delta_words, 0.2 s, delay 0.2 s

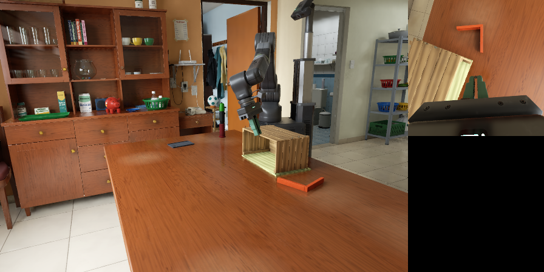R 219 256 1109, 31 94 -15, -69 11 -72, 6. Base. Camera 1210, -1 23 97, 100 3 0

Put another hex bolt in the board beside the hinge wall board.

R right 23 up 9 near 2 tipnear 1 ccw 13 tipleft 1 close 6 B500500500
